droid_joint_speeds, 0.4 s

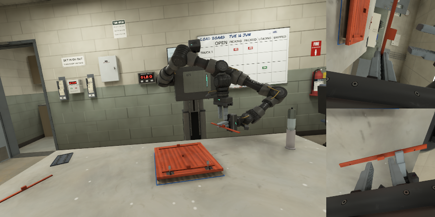R joints 113 -14 -119 85 -58 25 -99, 482 68 199, 0 -1 -100, -94 -33 1, 32. L joints 52 47 -108 113 28 10 -42, 434 63 137, 34 -94 0, 0 0 100, 4. Torso joints 729. Base. Camera 1363 -254 428, -99 -3 -16, -1 100 -9

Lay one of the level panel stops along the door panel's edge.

[-0.04, -0.02, -0.02, -0.01, 0.02, -0.04, -0.01, 0.71, -0.01, 0.00, 0.00, 0.00, 0.01, 0.01, -0.01, 1.00, 0.000, 0.000, 0.000, 0.000]
